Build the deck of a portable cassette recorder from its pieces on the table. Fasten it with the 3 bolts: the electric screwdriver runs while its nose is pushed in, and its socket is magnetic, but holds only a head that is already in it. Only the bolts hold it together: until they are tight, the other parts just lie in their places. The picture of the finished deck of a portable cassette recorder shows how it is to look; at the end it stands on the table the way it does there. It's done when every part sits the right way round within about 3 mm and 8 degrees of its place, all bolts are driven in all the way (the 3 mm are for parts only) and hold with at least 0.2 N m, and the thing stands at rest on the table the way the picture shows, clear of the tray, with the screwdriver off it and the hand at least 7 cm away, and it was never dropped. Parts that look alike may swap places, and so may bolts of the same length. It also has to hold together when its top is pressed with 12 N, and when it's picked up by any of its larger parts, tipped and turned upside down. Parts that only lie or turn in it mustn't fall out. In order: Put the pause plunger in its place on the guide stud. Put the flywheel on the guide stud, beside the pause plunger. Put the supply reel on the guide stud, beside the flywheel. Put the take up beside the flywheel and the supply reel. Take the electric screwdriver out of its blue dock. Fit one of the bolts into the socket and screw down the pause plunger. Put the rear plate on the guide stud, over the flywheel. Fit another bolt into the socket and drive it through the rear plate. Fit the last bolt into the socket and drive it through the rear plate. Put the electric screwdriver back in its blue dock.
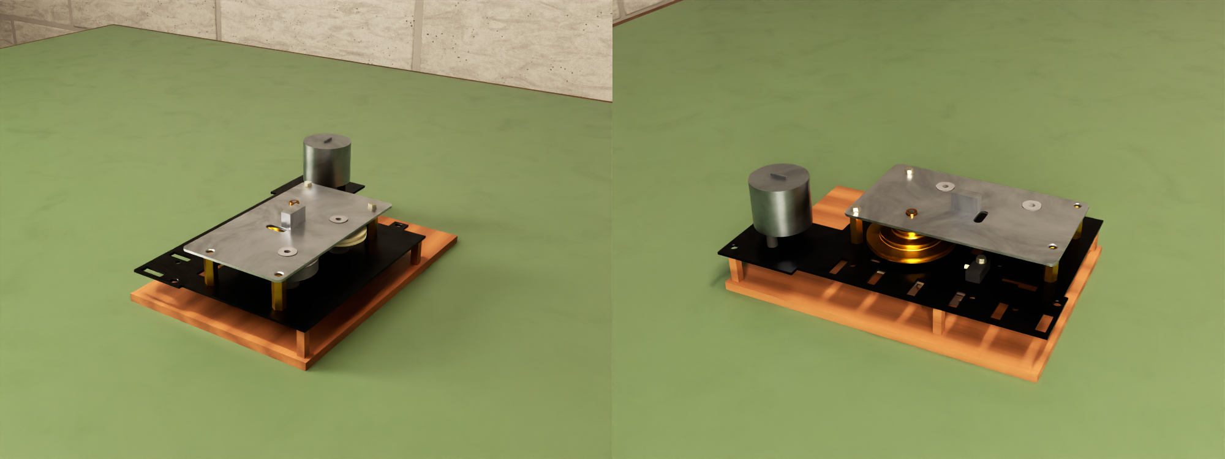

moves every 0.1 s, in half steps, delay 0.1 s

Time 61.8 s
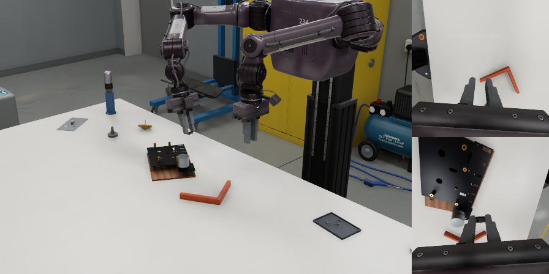C523 R483677675516597481586495550018e478590761 L533660618500600500425500434019e601565601

R473524536532548518500
R473532536525540516500
R476538533518528513500e499506475
R480540527510516509500
R484532521504508505500
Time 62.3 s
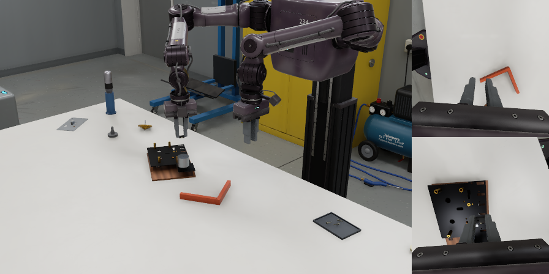C523 R475686684500600499598500519018e477592754 L533660618500600500425500434019e601565601

R493524515
R497510508500500500500
R501502502
hold
hold
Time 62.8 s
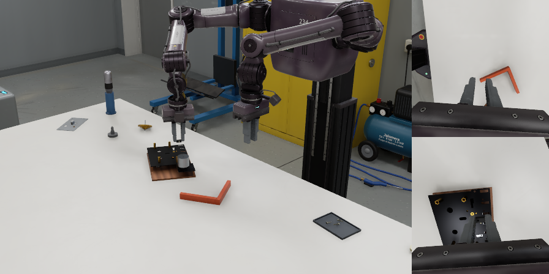C523 R474690686500600500598500518018e477593755 L533660618500600500425500434019e601565601

hold
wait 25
R497502499
R495508498
R492516497
R487522494
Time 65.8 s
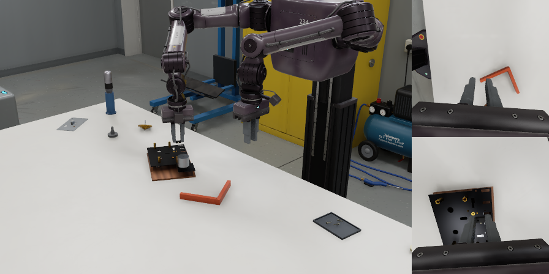C523 R473691686500600500598500518018e477594754 L533660618500600500425500434019e601565601

R487524494500498500500
R492522495
R497516499
R502508499
hold
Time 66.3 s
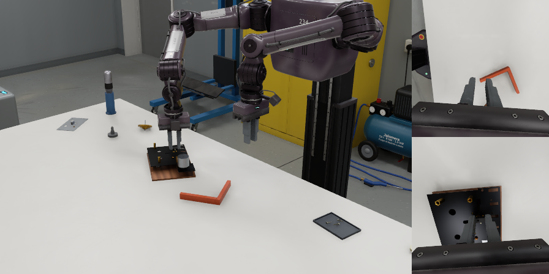C523 R470697684500600500598500519018e477596751 L533660618500600500425500434019e601565601

hold
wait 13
R503500501
R503502501
R503502501
R503502501
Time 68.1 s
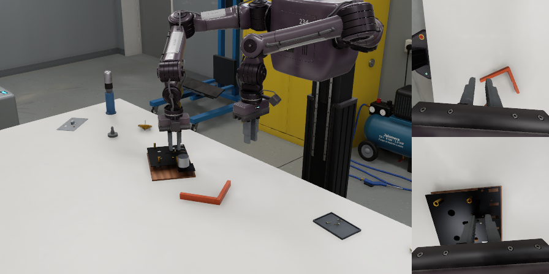C523 R470698684500600500598500519018e478597751 L533660618500600500425500434019e601565601

R503502501
R503502501
hold
hold
hold
R503500501
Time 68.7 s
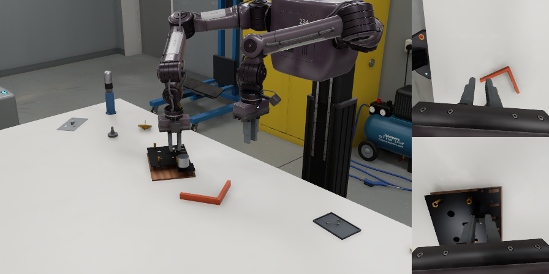C523 R470699685500600500598500519018e478597751 L533660618500600500425500434019e601565601

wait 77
R503498501500500500514
R503498501500500500511
hold
hold
hold
hold
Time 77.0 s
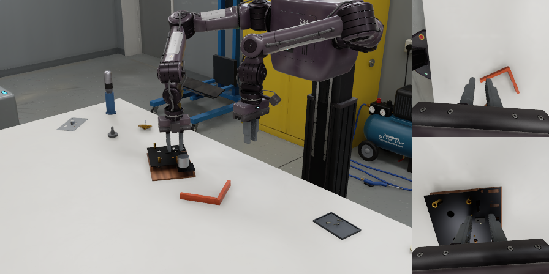C523 R470699685500600500598500519029e478597751 L533660618500600500425500434019e601565601

hold
R502494499
R502488499
R502472499
R501458504500500500509
R497450514500502500500
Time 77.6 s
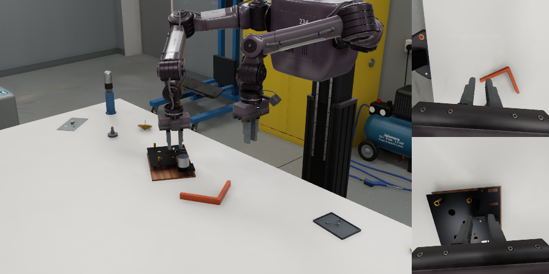C523 R470694685500600500598500519029e477595753 L533660618500600500425500434019e601565601

R489448528500504500500e500472528
R480460548500506500500
R467474566500508500500
R460488580500508500500
R456496586500510500500
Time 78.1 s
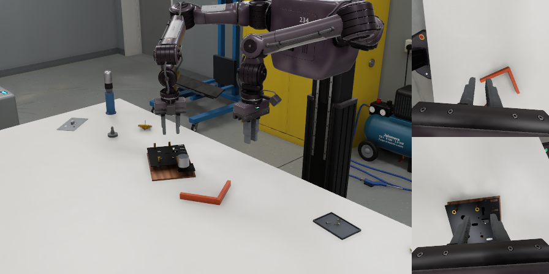C523 R464684697500600500599500513038e479590767 L533660618500600500425500434019e601564601

R454498588500510500500
R454496588500510500500
R456496587500510500500
R457496589500510500500
R456498587501512502500
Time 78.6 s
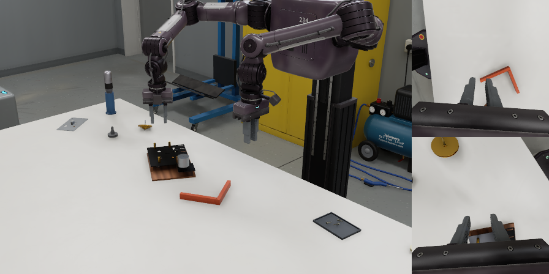C523 R451684722501600499600499504038e485589785 L533660618500600500425500434019e601564601

R459500584503512501500
R459506582502510499500
R460516580500508500500
R465524571
R470526561501502502500
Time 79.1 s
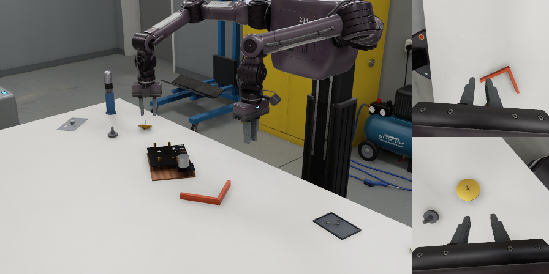C523 R439687745501600500600499495038e489590793 L533660618500600500425500434019e601564601

R480522544
R491514527
R499506513
hold
hold
